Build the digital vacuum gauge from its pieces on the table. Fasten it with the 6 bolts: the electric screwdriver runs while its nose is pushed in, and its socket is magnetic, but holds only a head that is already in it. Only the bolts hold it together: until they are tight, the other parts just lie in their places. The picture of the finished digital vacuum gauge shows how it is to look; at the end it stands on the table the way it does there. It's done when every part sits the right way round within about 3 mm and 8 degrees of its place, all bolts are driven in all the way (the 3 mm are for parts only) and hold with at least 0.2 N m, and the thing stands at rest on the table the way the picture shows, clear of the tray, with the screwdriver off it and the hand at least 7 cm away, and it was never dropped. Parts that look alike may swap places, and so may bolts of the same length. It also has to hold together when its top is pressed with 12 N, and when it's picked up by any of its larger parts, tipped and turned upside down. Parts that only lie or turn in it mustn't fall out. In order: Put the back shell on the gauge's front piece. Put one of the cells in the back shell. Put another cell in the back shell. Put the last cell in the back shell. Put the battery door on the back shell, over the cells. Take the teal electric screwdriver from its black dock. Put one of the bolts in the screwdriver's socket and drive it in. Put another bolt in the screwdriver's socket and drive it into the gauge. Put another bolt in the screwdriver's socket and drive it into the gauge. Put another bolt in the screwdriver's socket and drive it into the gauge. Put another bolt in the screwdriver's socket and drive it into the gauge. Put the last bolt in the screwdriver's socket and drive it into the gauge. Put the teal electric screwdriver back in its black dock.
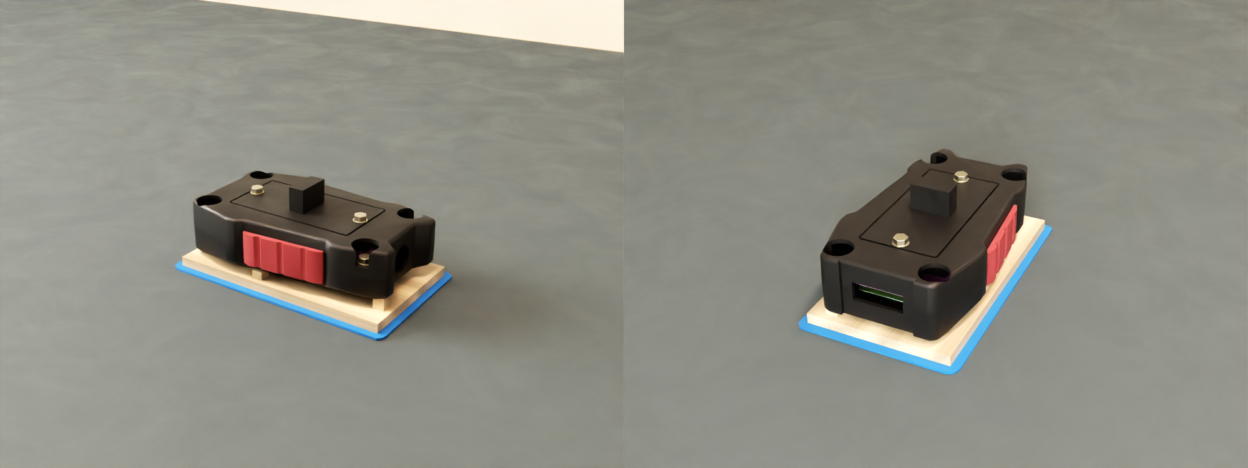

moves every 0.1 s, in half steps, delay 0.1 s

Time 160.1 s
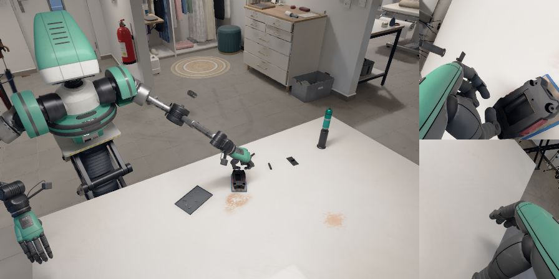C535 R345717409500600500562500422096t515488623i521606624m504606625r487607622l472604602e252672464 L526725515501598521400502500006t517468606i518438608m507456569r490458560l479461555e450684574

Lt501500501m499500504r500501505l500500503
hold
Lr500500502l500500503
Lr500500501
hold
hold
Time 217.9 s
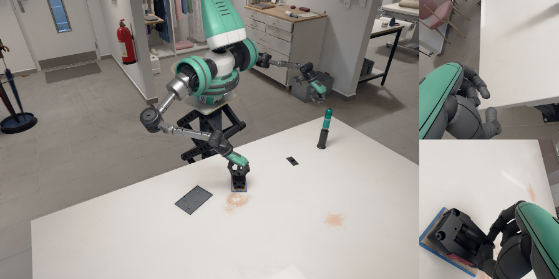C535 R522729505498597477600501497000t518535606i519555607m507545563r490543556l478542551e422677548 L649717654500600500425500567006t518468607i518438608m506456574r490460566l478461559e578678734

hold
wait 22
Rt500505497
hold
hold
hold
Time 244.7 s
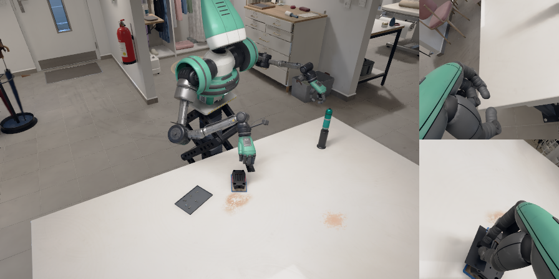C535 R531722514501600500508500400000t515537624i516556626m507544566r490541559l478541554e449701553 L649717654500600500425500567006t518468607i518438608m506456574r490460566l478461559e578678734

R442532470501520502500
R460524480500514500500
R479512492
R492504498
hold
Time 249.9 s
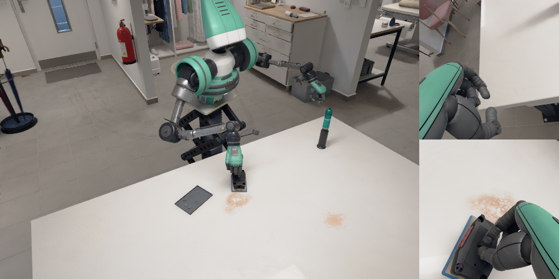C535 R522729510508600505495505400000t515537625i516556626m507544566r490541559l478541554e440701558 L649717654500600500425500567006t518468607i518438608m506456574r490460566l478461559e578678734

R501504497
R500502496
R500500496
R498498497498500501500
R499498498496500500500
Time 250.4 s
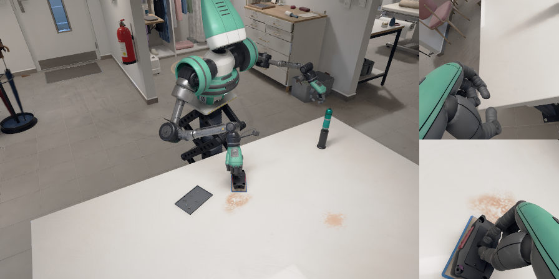C535 R522729509508600504495505400000t516538624i516554625m507544566r490542559l478541554e440701557 L649717654500600500425500567006t518468607i518438608m506456574r490460566l478461559e578678734

R498500501493500500500
R497502502
R495502503497500502500
R497500502499500503500
R498500504501502506500
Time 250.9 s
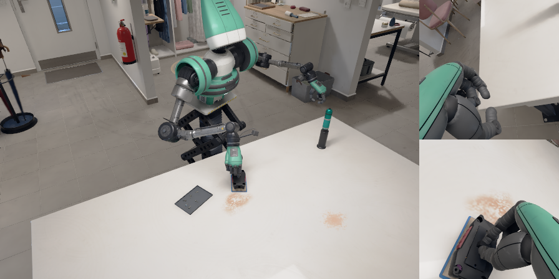C535 R521729509507600501495501400000t516538624i516554625m507544566r489542559l479541554e439701558 L649717654500600500425500567006t518468607i518438608m506456574r490460566l478461559e578678734

R499500503501502506500
R501500502501500509500
R503502501501494509500
R501502502501496506500
R501502502499500503500
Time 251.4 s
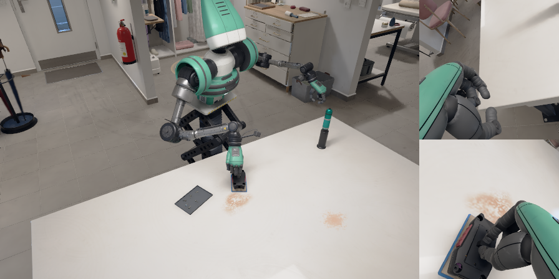C535 R521730510500600502496502400000t516539624i516554625m507544566r489542559l479541554e442701556 L649717654500600500425500567006t518468607i518438608m506456574r490460566l478461559e578678734

R501500502
R501500502500502500500
hold
hold
hold
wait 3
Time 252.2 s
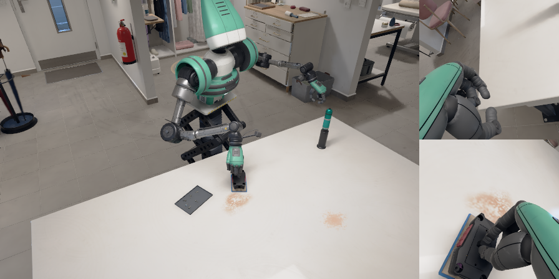C535 R522730510500600501495501400000t516538624i516555626m507544566r489542559l479541554e442701556 L649717654500600500425500567006t518468607i518438608m506456574r490460566l478461559e578678734

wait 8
Rt500502499i500497499
Rt499500500i500499500
Rt500499500i500501500
Rt500498500i500502500
Rt501497500i500502500
Rt500497500i499503500
Rt500497500i499504500
Ri499504500
Ri500504500
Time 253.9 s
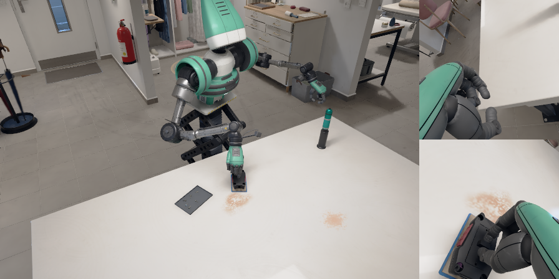C535 R522730510500600501495501400002t516534624i516559625m507544566r489542559l479541554e442701556 L649717654500600500425500567006t518468607i518438608m506456574r490460566l478461559e578678734

hold
R500492500i500501500
R500480500t500499500i500499500
R493468497i500499500m500500502r500499502l500499502
R481462493m500500505r500499504l500499504
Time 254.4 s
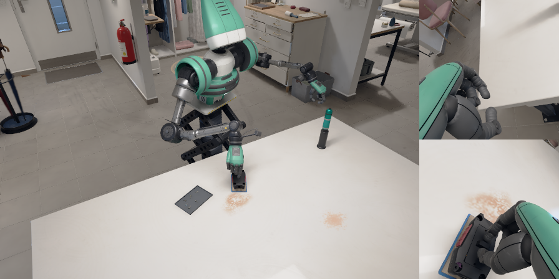C535 R522727510500600502495501400004t516533624i516561625m507544566r489542559l479541554e443701556 L649717654500600500425500567006t518468607i518438608m506456574r490460566l478461559e578678734

R466454490m500500506r500499505l500499504
R450444488m499500505r500500504l500499503
R449442489e463474492
R460454492m500500502r501500502l500500501
R476472496t499499500m500500501l500500501
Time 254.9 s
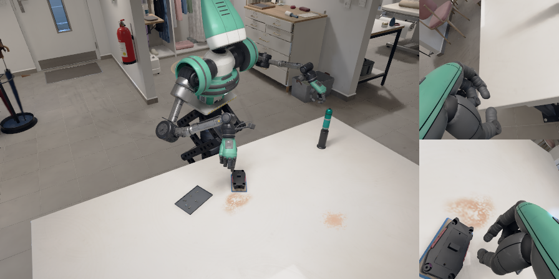C535 R512715507500600501495501400004t516533624i516561625m506544573r490541565l479539559e435696554 L649717654500600500425500567006t518468607i518438608m506456574r490460566l478461559e578678734

R489488497
hold
hold
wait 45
R503502501
R514514503500498500500
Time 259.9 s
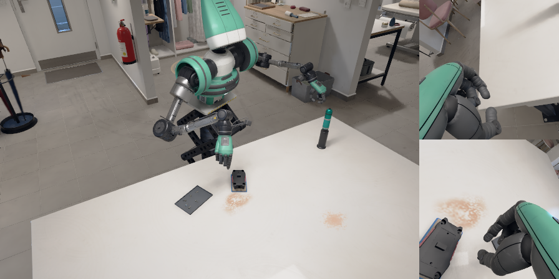C535 R509712507500600501495501400005t515532624i516561625m506544574r490540566l479539559e434695554 L649717654500600500425500567006t518468607i518438608m506456574r490460566l478461559e578678734

R529528508500496500500
R541542513500496500500
R546546514500496500500
R538538512500496500500
R526524508
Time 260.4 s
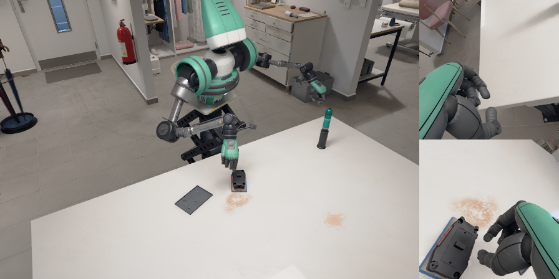C535 R518721509499600502498502400005t515532624i516561625m506544574r490540566l479539559e440699554 L649717654500600500425500567006t518468607i518438608m506456574r490460566l478461559e578678734

R512512504
hold
hold
hold
hold
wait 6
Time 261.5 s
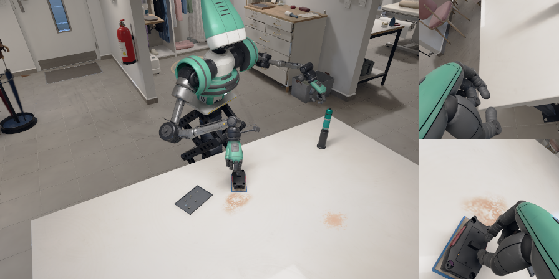C535 R520723510500600502499502400005t515532624i516561625m506544574r490540566l479539559e441700555 L649717654500600500425500567006t518468607i518438608m506456574r490460566l478461559e578678734

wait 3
R502502499
R505512497
R507522496500498500500
R507524496
R505520497
R503518498
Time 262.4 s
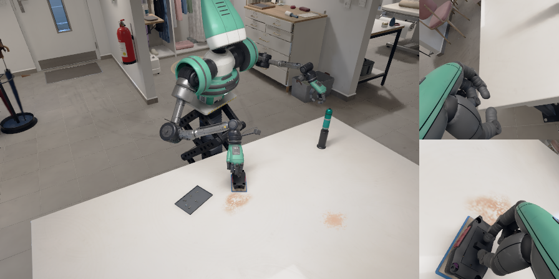C535 R522728509499600502499502400005t515532624i516561625m506544574r490540566l479539559e442700555 L649717654500600500425500567006t518468607i518438608m506456574r490460566l478461559e578678734

R502514499
R500508500
hold
hold
Rt500503500i500496500
Rt500504500i500495500
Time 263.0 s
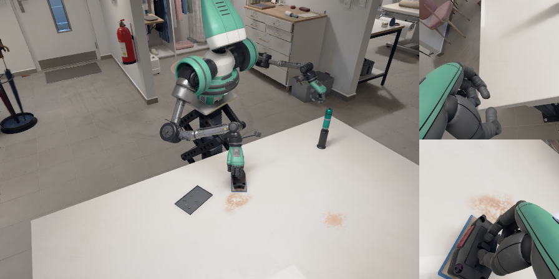C535 R522730509500600502499502400005t515532624i516561625m506544574r490540566l479539559e442701556 L649717654500600500425500567006t518468607i518438608m506456574r490460566l478461559e578678734

Rt500504500i500495500
Rt500504500i501494500
Rt500499500i501494500
Rt500501500i500496500
Rt501506498i501495497m500500499r499500498l500500499
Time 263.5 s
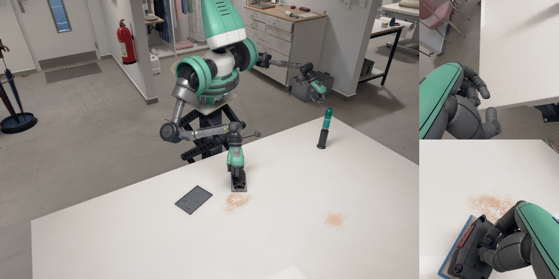C535 R522730509500600501499501400000t515535624i516554626m506544574r491540566l479539560e442701556 L649717654500600500425500567006t518468607i518438608m506456574r490460566l478461559e578678734

Rm500500497r500500497l501500497
Rt501509498i501494498r500500497
Rt500508498m500500497r500500497l501500497
Ri501492498m500500497r500500497
Rt500506498m500500497r500500497l500501498
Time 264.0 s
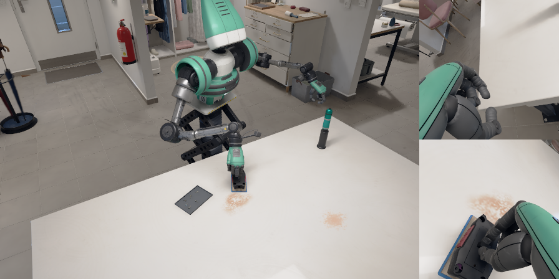C535 R522730509500600501499501400000t515537624i516554626m506544570r490540562l479539556e442701556 L649717654500600500425500567006t518468607i518438608m506456574r490460566l478461559e578678734

Rm500500497r500501498
Rl500501499
Rr500501499l500501499
Ri501493498
hold
R500498500
R500494500t501507498
R500492500
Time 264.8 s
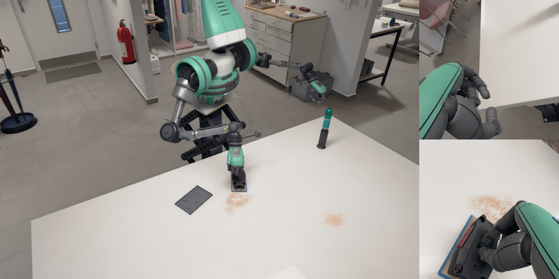C535 R522730509499600502499502400000t515537624i516554626m506544567r490541559l479541554e442701556 L649717654500600500425500567006t518468607i518438608m506456574r490460566l478461559e578678734

R500490500
R500492500
hold
hold
hold
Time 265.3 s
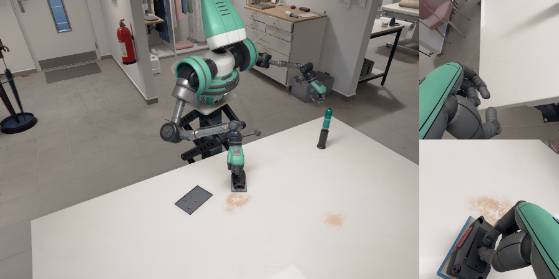C535 R522728509500600502499502400000t515537624i516554626m506544567r490541559l479541554e442701555 L649717654500600500425500567006t518468607i518438608m506456574r490460566l478461559e578678734

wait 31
Rt502507498
hold
hold
hold
hold
hold
hold
hold
hold
R500498500499504494500
R499500503496510486500
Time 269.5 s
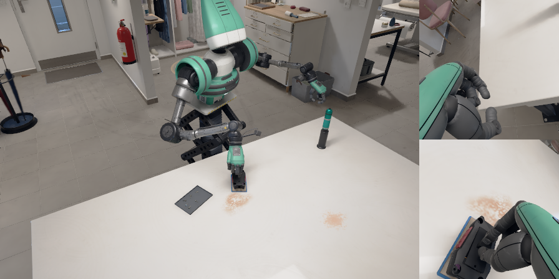C535 R522728509500600501499501400000t515537624i516554626m506544567r490541559l479541554e442701556 L649717654500600500425500567006t518468607i518438608m506456574r490460566l478461559e578678734

R499502503496510486500t501507498
R499506503e490498504
R499504498
R498504497
R500502496
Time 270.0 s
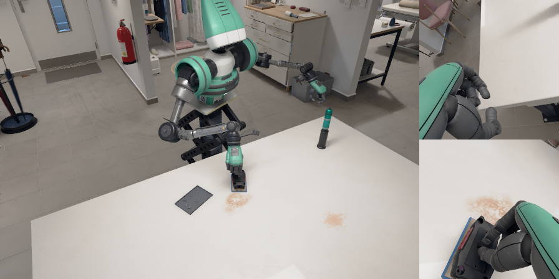C535 R522729509507600499494500400000t515537624i516554626m506544567r490541559l479541554e440701557 L649717654500600500425500567006t518468607i518438608m506456574r490460566l478461559e578678734

R500500496498500501500
R500498496496500500500
R498500497496500500500m500501499
R499502498496500500500
R497502499494500501500
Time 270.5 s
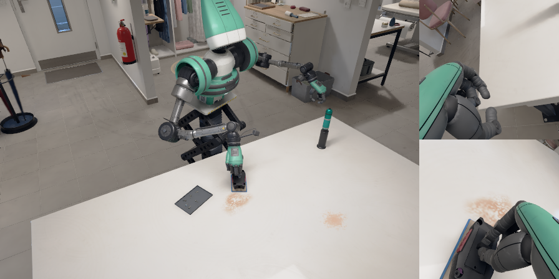C535 R522729508507600497494498400000t515536624i516553626m506544566r490541559l479541554e439701557 L649717654500600500425500567006t518468607i518438608m506456574r490460566l478461559e578678734

R496502500
R496504500498500504500t501508498i501495498
R496502500500502504500
R497500499501504506500
R499500498501500509500
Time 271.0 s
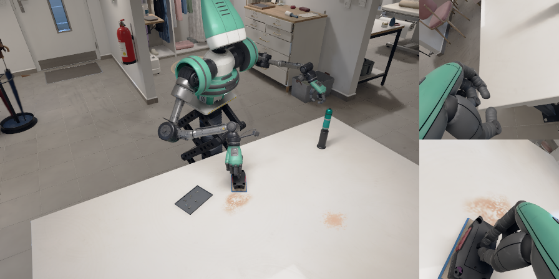C535 R521730509504600495494495400000t516536625i517553626m506545566r490541559l479541554e440701557 L649717654500600500425500567006t518468607i518438608m506456574r490460566l478461559e578678734

R500502500501496509500i501494498
R500502500500496507500
R502502499500500504500t500507498
hold
R500500500
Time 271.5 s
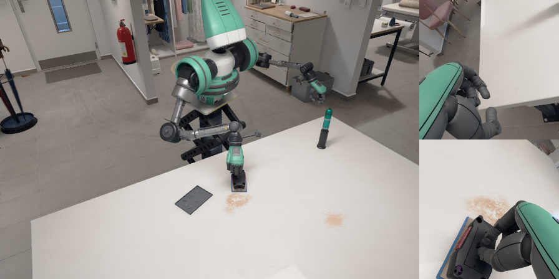C535 R522730509499600495495495400000t516536625i517553626m506545566r490541559l479541554e442701556 L649717654500600500425500567006t518468607i518438608m506456574r490460566l478461559e578678734

hold
R500500500
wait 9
Rt500506498i500495498
Rt500503499i500498499
Rt500499500i501500500
Ri500501500
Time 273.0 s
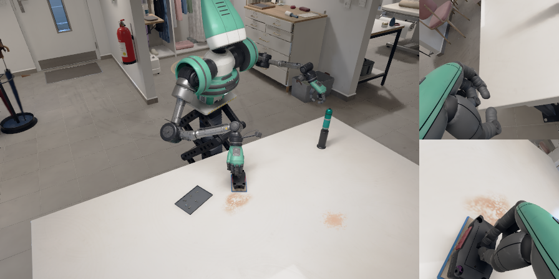C535 R522730509499600495495495400000t515535625i517554626m506545566r490541559l479541554e442701556 L649717654500600500425500567006t518468607i518438608m506456574r490460566l478461559e578678734

Rt500498500i500502500
Rt500497500i499502500
Rt500495500i499505500
Rt500495500i499506500m500499503r500499503l500499503
Rt500497500m500499505r500499505l500499504
Rt500499500m500500506r500499505l500499504
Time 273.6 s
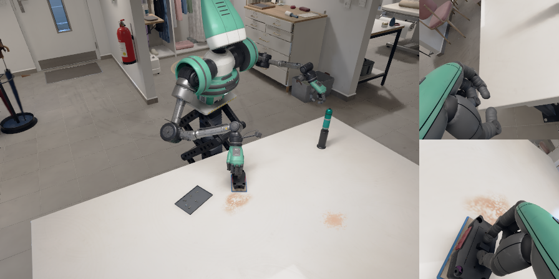C535 R522730509499600495495495400007t515530624i516560626m506544568r491541561l479540555e442701556 L649717654500600500425500567006t518468607i518438608m506456574r490460566l478461559e578678734

Rt500501500m500500505l500499503
R500490500r500500502
R498478501
R489466497t500501500
R477460493t500502500
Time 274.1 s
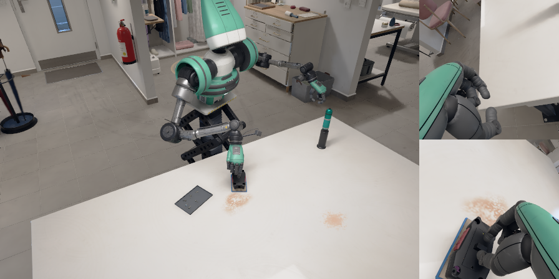C535 R521726509499600495495495400007t515531624i515562626m506544574r491540566l479539559e442700555 L649717654500600500425500567006t518468607i518438608m506456574r490460566l478461559e578678734

R460448489
R445436487
R448442488
R464458491
R481478495
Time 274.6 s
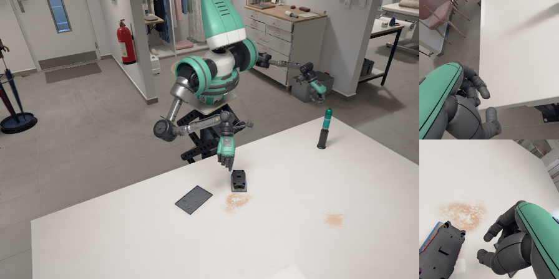C535 R510713506499600495495495400005t515532624i515562626m506544574r491540566l479539559e434695554 L649717654500600500425500567006t518468607i518438608m506456574r490460566l478461559e578678734

hold
hold
hold
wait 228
B500499500
B499494498
